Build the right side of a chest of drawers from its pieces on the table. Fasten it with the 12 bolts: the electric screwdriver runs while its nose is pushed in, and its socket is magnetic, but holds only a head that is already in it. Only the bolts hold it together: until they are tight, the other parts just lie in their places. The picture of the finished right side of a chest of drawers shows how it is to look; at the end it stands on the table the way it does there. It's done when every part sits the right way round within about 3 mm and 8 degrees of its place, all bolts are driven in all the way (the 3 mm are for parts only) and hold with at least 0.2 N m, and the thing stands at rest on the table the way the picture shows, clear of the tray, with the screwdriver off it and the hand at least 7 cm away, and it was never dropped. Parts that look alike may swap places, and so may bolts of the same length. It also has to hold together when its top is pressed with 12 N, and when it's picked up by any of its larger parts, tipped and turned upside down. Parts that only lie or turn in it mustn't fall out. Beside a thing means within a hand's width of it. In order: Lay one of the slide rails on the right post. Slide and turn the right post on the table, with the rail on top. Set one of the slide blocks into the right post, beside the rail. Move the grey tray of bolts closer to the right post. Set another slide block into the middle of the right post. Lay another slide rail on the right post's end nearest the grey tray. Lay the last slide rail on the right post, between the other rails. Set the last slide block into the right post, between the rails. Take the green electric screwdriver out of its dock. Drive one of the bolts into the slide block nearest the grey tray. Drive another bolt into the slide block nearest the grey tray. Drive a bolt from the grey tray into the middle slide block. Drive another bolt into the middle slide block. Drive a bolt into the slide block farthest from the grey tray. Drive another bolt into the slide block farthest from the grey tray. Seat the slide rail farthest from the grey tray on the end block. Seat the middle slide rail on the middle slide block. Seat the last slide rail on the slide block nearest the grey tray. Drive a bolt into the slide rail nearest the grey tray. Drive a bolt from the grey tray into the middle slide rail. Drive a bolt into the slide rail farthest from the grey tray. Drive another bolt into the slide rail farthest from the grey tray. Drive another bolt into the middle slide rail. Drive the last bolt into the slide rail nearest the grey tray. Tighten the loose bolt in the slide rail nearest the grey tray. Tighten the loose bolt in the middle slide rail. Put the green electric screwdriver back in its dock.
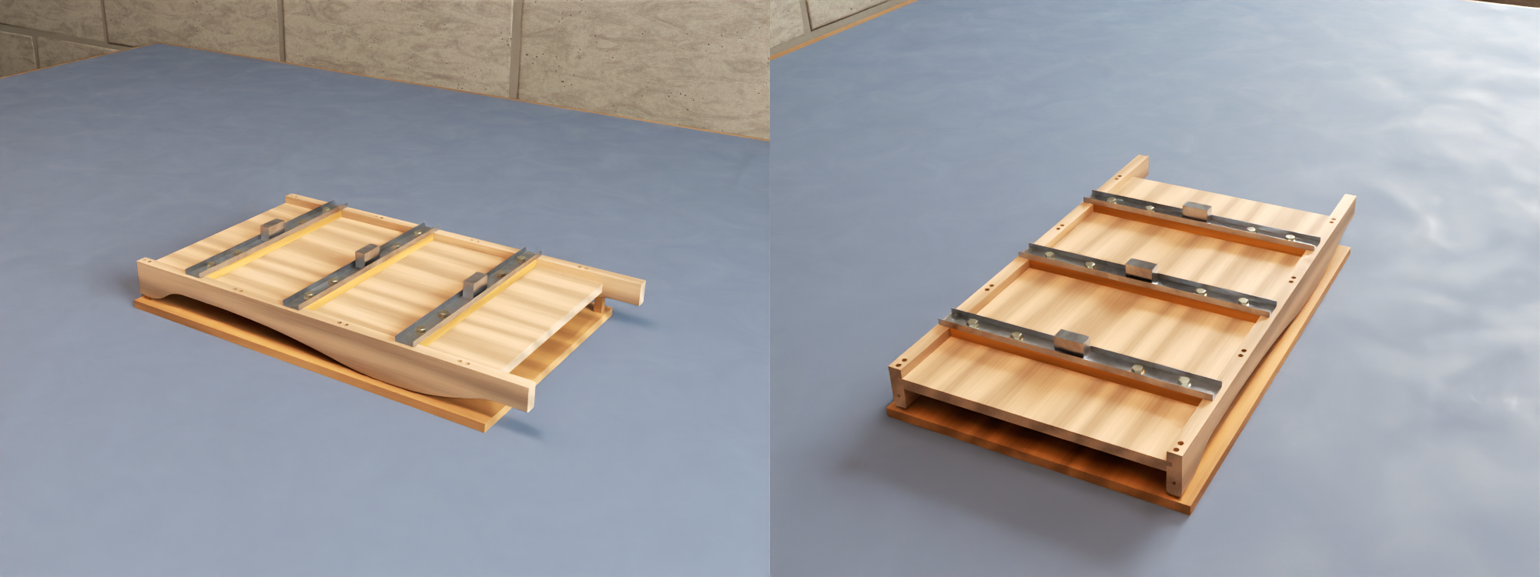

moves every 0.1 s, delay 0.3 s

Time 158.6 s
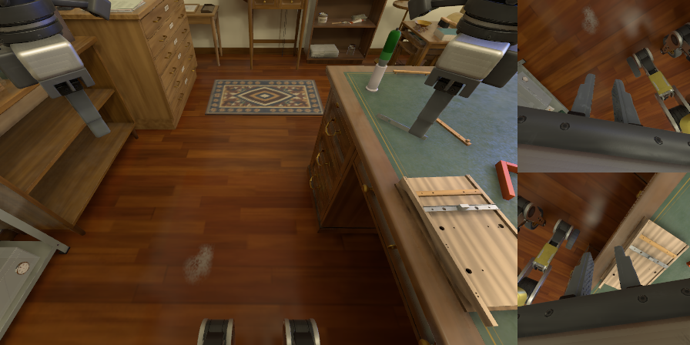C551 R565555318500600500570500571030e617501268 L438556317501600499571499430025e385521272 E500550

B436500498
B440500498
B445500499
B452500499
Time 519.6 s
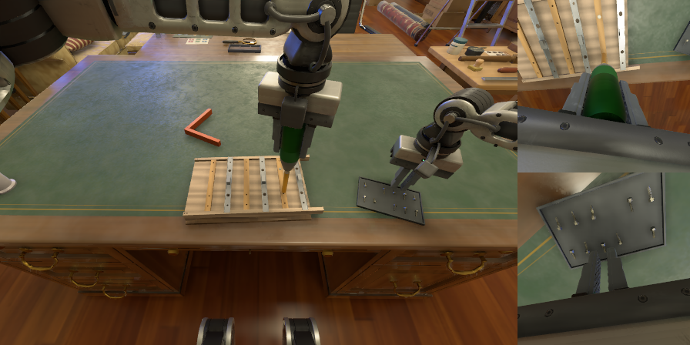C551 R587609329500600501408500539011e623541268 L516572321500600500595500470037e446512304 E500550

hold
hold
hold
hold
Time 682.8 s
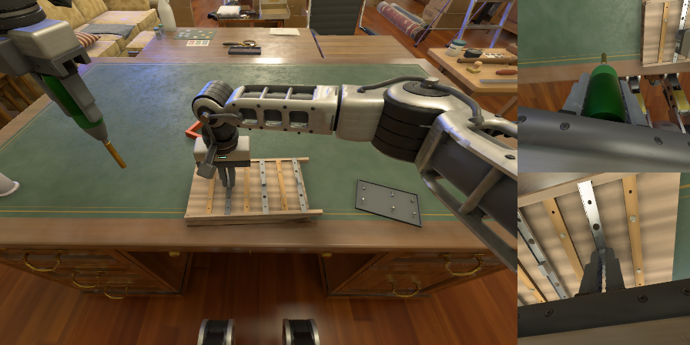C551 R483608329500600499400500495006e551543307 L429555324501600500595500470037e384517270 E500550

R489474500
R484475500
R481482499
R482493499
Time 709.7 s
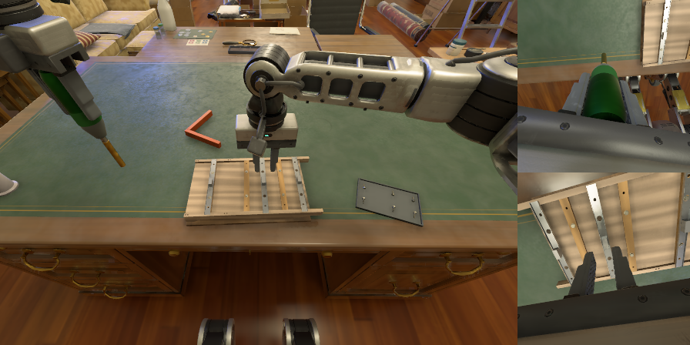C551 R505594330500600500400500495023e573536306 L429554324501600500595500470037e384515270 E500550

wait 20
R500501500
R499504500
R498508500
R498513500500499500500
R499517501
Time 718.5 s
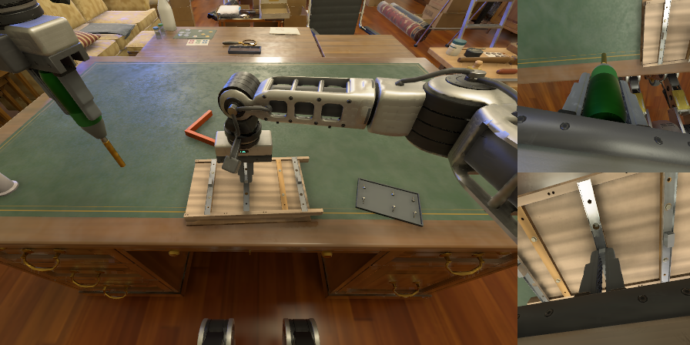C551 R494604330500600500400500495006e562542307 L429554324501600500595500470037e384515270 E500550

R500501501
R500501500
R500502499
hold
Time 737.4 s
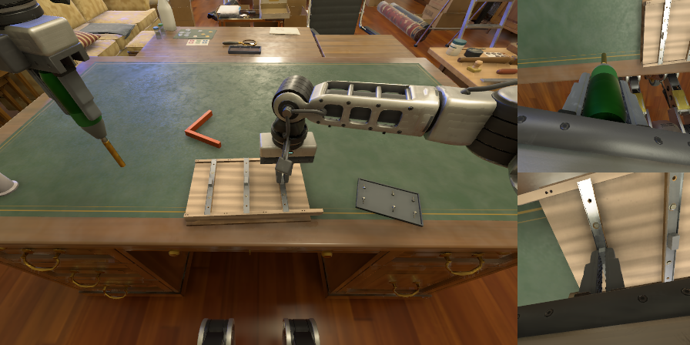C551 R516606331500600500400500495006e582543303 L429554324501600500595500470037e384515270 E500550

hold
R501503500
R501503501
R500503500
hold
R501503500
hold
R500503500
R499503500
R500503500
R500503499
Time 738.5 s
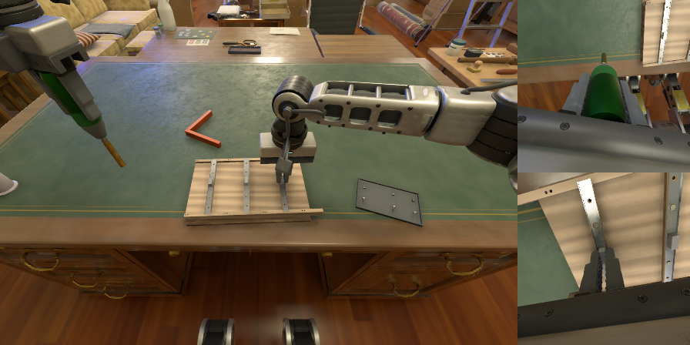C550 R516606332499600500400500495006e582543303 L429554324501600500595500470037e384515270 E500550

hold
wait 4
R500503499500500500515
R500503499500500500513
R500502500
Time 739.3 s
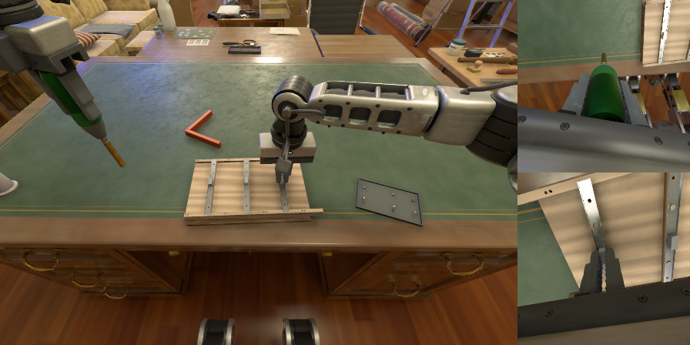C551 R516606331500600500400500495006e582543303 L429554324501600500595500470037e384515270 E500550

hold
hold
hold
R500499500500500500504
R500498500
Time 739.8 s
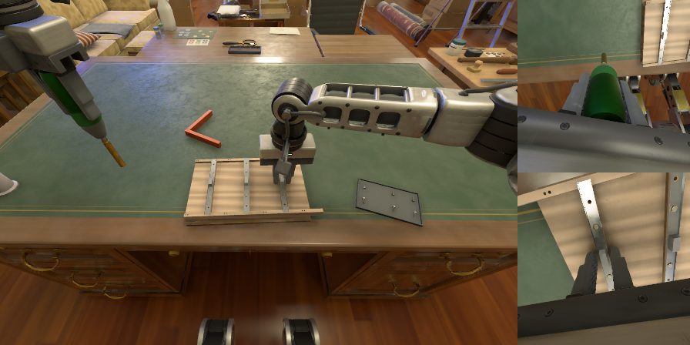C551 R516607331500600500400500495019e582543303 L429554324501600500595500470037e384515270 E500550

R500495500500500500512
R500490499
R500484499
R501479500
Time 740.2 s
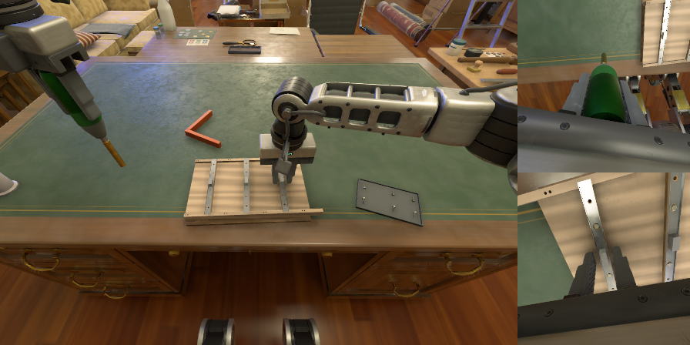C551 R516607331500600500400500495035e582543303 L429554324501600500595500470037e384515270 E500550

R501478501
R501481501
R500487501
R500493500
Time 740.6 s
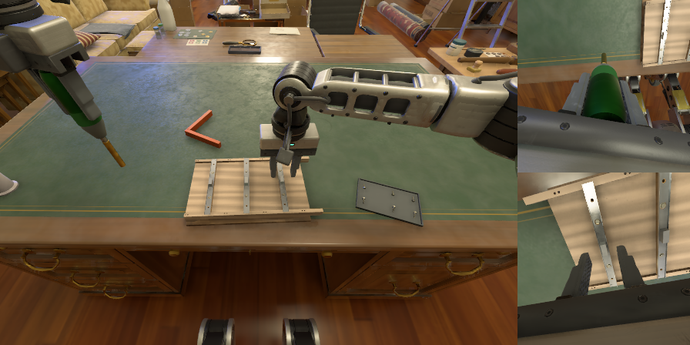C551 R516599331500600500400500495035e582540303 L429554324501600500595500470037e384515270 E500550

hold
hold
hold
hold
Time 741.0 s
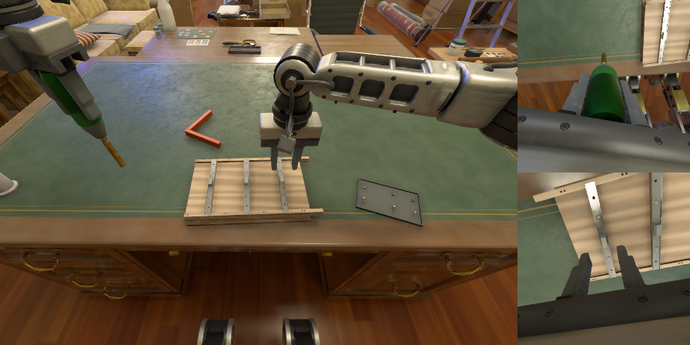C551 R516594331500600500400500495035e582537304 L429554324501600500595500470037e384515270 E500550

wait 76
R500500500500500500492
R500503500
R501507500501500500494
R501512500
R500516500
R500518500
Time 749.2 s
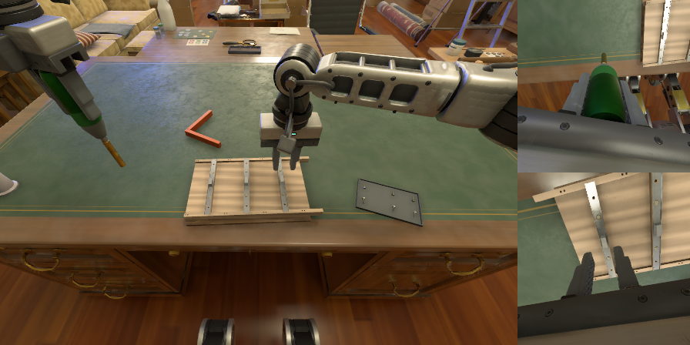C551 R516595331500600500400500495027e582537304 L429554324501600500595500470037e384515270 E500550

R500517500
R500513500
R500510500
R500507499
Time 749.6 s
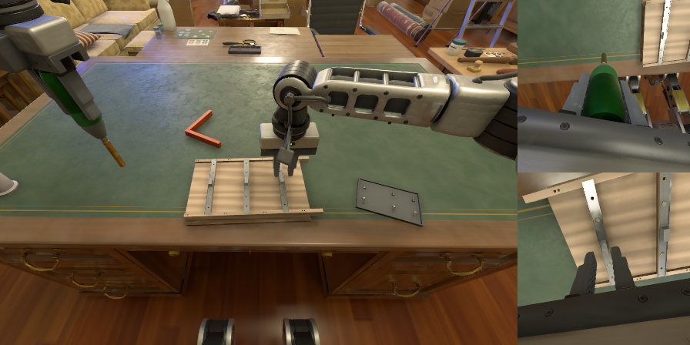C551 R516601331500600501400500495021e582540303 L429554324501600500595500470037e384515270 E500550

R499504499
hold
hold
R500500500500500500478
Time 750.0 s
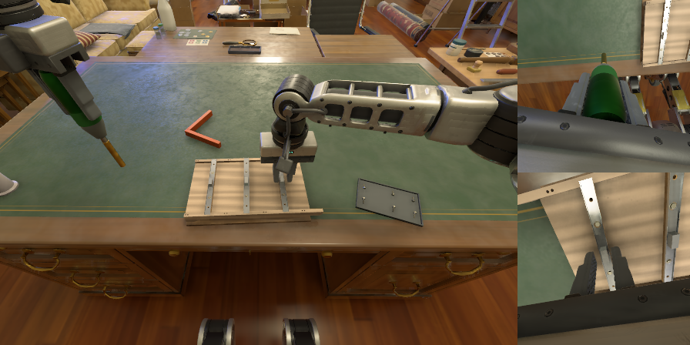C551 R516606331500600501400500495021e582543303 L429554324501600500595500470037e384515270 E500550

hold
hold
hold
hold
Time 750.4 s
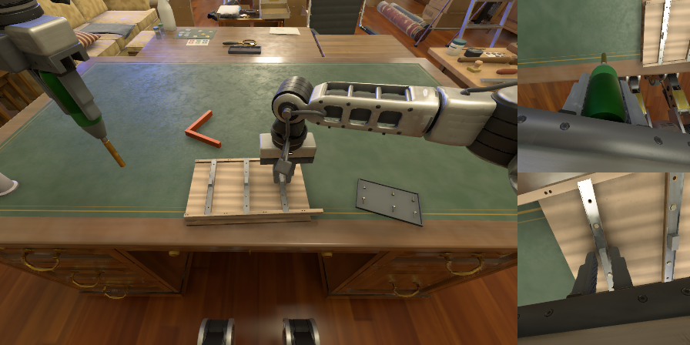C551 R516606331500600501400500495007e582543303 L429554324501600500595500470037e384515270 E500550

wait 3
R500501500
R500501499
R499501498
R500501499
R501500500
R500500499
R499500499
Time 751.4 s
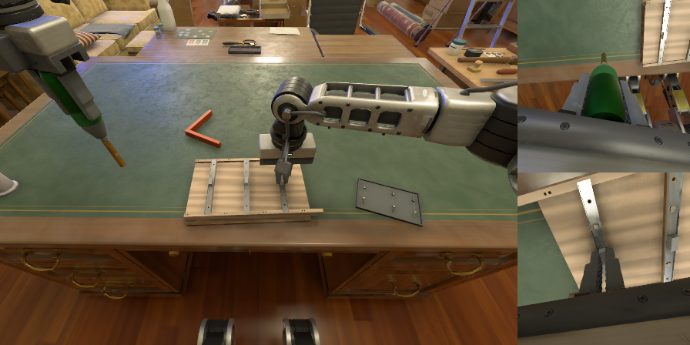C551 R515606331500600501400500495006e582543303 L429554324501600500595500470037e384515270 E500550

R500501498
R501501499
hold
R499501500
hold
R500501499
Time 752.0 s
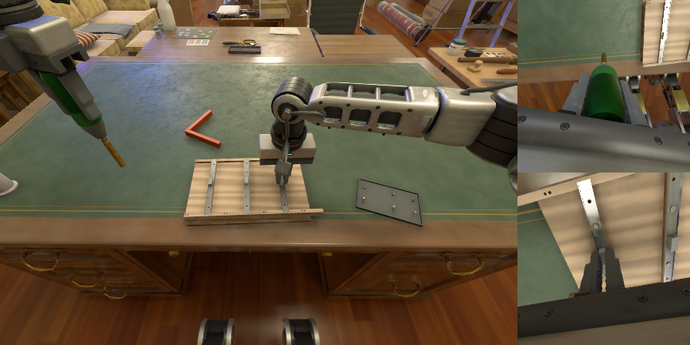C551 R515606331500600501400500495006e582543303 L429554324501600500595500470037e384515270 E500550

hold
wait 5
R500501499500500500514
hold
hold
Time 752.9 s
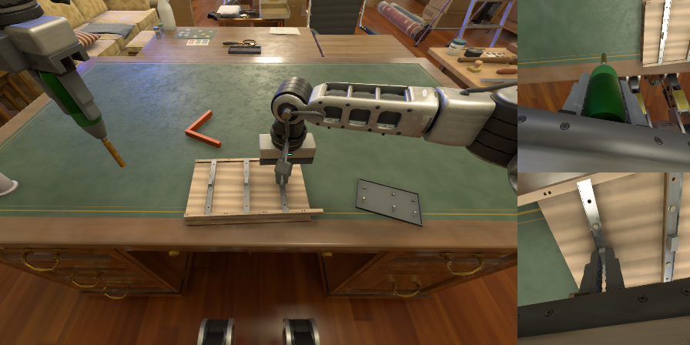C551 R515606331500600501400500495006e582543303 L429554324501600500595500470037e384515270 E500550

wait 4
R500498501
R501495501500500500515
R501488500
R501482499
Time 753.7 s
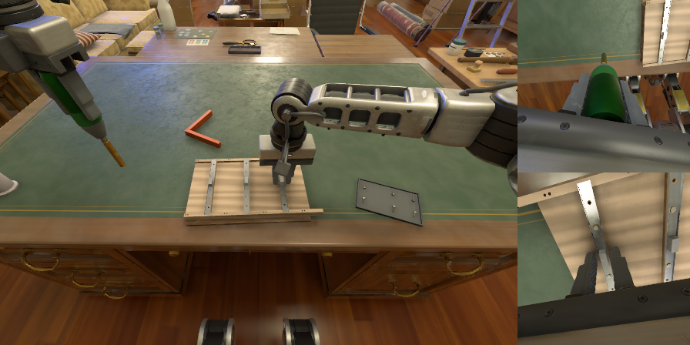C551 R515607331500600501400500495020e582543303 L429554324501600500595500470037e384515270 E500550

R500479499
R500480499
R501483500
R501488500
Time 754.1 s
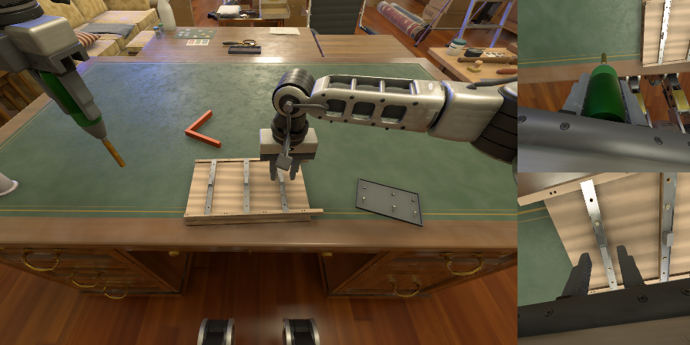C551 R516602331500600501400500495035e582541303 L429554324501600500595500470037e384515270 E500550

R500493500
hold
hold
hold
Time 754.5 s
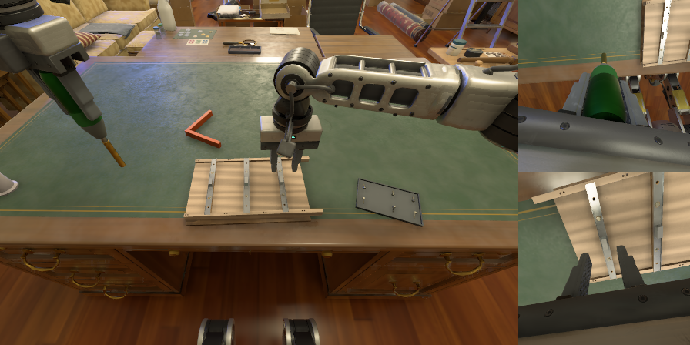C551 R516595331500600501400500495035e583537303 L429554324501600500595500470037e384515270 E500550

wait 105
R500500500500500500473
R501500500500501500500
R503500500500503500500
R505500499500507500500
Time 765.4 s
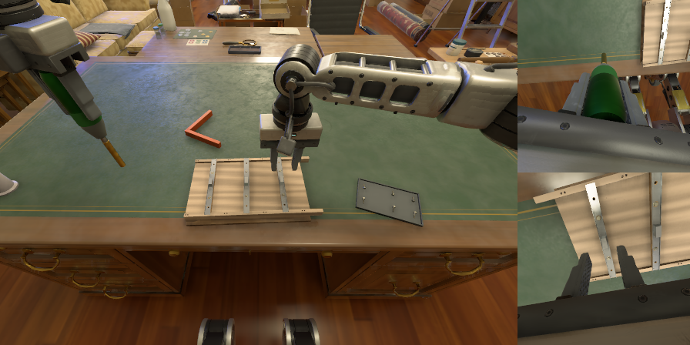C551 R516594331500600501400500495035e583537304 L429554324501600500595500470037e384515270 E500550

R506501498500511500500
R508501497500515500500
R511501497500517500500
R512501498500518500500
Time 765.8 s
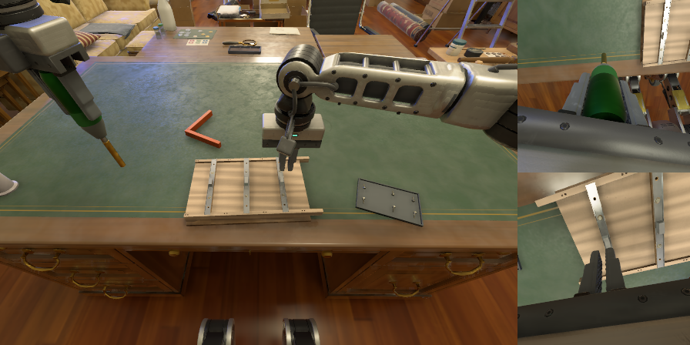C551 R517594331500600501400500502007e584537303 L429554324501600500595500470037e384515270 E500550

R511502498500519500500
R511501498500519500500
R511500497500519500500
R512501496500519500500
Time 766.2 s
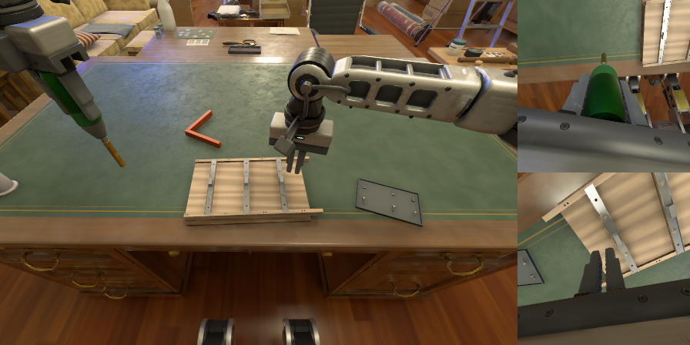C551 R522595330500600501405500532007e589538301 L429554324501600500595500470037e384515270 E500550

R511502495500518500500
R511502495500518500500
R512501496500519500500
R512501497500519500500
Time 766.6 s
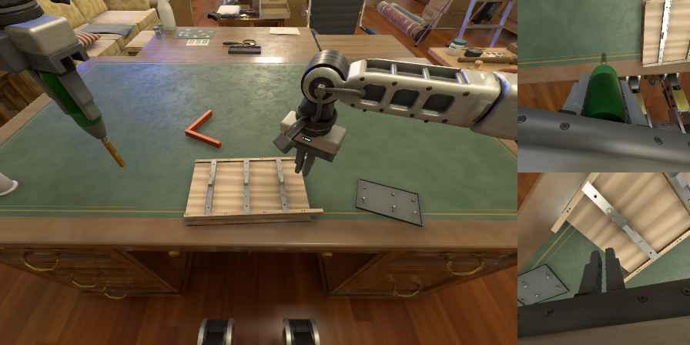C551 R527595328500600501416500554007e592538299 L429554324501600500595500470037e384515270 E500550

R512502497499519500500e510498494
R512502497499518500500
R511501497500518500500
R511502498500519500500
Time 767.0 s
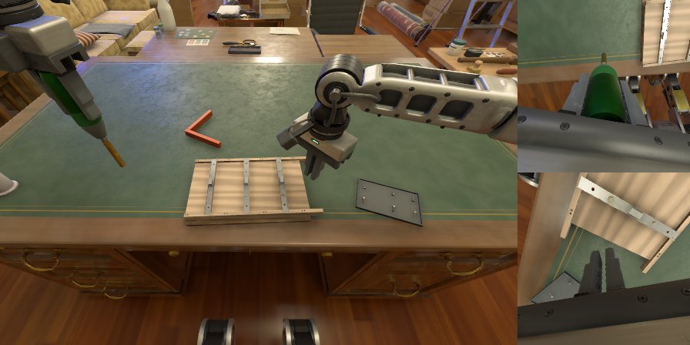C551 R532596327500600501435500576007e597539297 L429554324501600500595500470037e384515270 E500550

R513502498500519500500
R513501497500519500500
R512501497500519500500
R512501497500518500500
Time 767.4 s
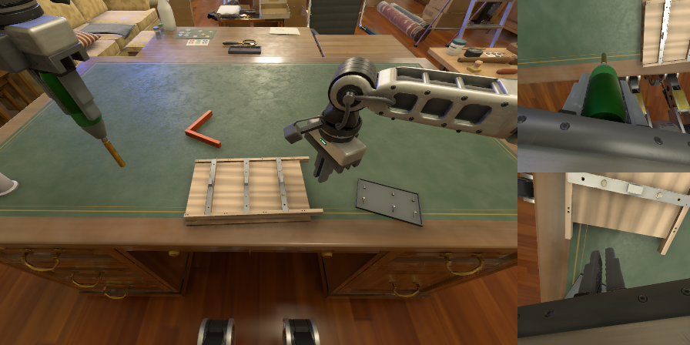C551 R537597326500600500459500591007e601539294 L429554324501600500595500470037e384515270 E500550

R512501497500518500500
R512501497500519500500
R512500497500519500500
R511500497500519500500
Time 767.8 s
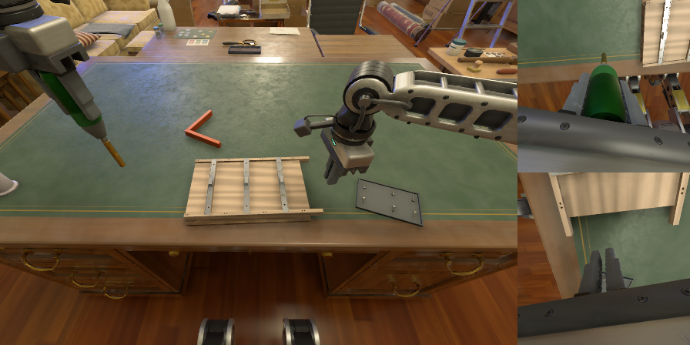C551 R542597324500600500486500599007e605539291 L429554324501600500595500470037e384515270 E500550

R510501497499518500500
R511502498499518500500
R512502497500519500500
R512502496500519500500
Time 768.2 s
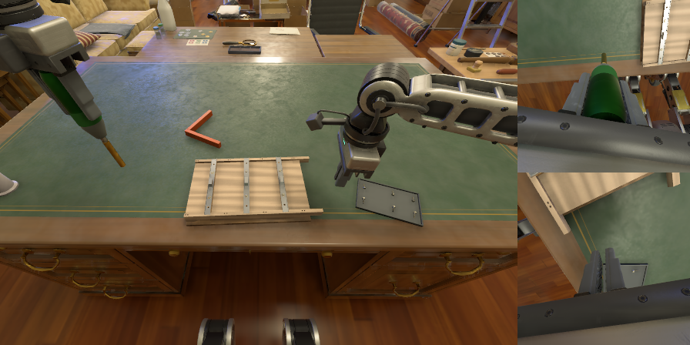C551 R547597323500600500515500599007e609539287 L429554324501600500595500470037e384515270 E500550

R512501496500519500500
R512501497500519499500
R512502498500518499500
R512502498500518500500
